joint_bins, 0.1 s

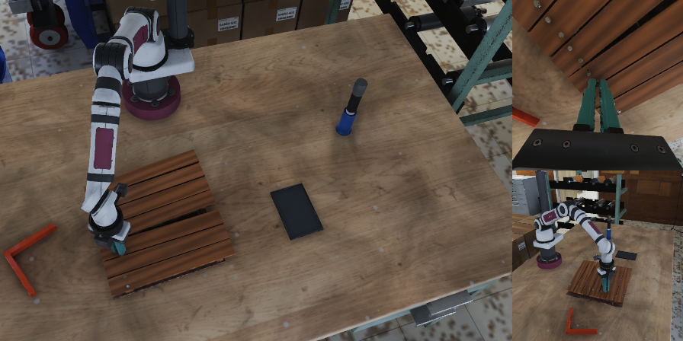R joints 21 56 67 -18 67 -3, 481 -185 62, 0 1 -100, 60 80 1, 6. Camera 1003 -117 1210, -47 24 -85, 32 94 8

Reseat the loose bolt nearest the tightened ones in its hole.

128 128 128 128 128 128 0
